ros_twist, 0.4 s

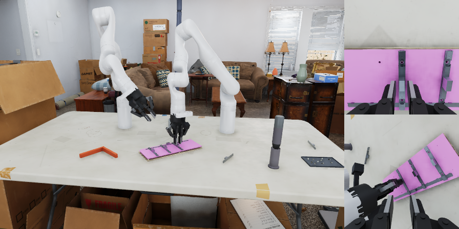R 422 -78 194, 0 62 -79, 0 -79 -62, 24. L 377 57 57, 0 1 -100, 59 -81 0, 17. Camera 1583 190 542, -95 -13 -28, -13 99 0

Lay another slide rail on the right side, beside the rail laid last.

right_twist: {linear: {x: 0.000, y: 0.000, z: 0.000}, angular: {x: 0.00, y: 0.00, z: 0.00}}
right_gripper: {position: 0.024}
left_twist: {linear: {x: 0.018, y: 0.127, z: 0.082}, angular: {x: -0.01, y: -0.01, z: -0.54}}
left_gripper: {position: 0.020}
